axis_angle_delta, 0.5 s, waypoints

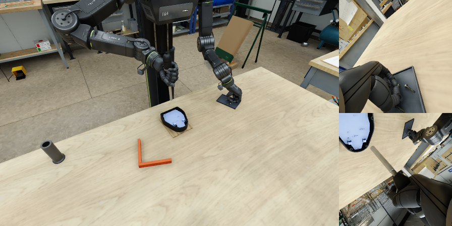R 489 -233 260, 95 -27 -14, 21 92 -33, 0, tips 30 55 86, 16 29 62, 4 30 63, -8 26 60, -19 27 58. L 491 159 0, 0 0 -100, -70 -71 0, 0, tips 14 -32 90, 16 -44 91, 5 -37 62, -8 -34 55, -18 -33 49. Base. Camera 947 -495 617, -63 34 -70, 49 87 -1

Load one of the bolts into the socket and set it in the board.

right position: 0.0 0.0 0.0; rotation: -0.05 1.00 0.00 0.2; thumb: -0.2 0.8 -0.5; index: -0.1 0.7 -2.0; middle: -0.1 0.7 -2.1; ring: 0.0 1.0 -2.2; little: 0.0 0.7 -2.0
left position: -0.1 -0.1 1.3; rotation: 0.23 0.96 -0.15 0.1; thumb: 0.1 -0.4 -0.1; index: 0.0 0.4 -0.2; middle: 0.0 0.0 -0.6; ring: 0.0 0.0 -0.4; little: 0.1 0.0 -0.3
base: 0.0 0.0 0.0
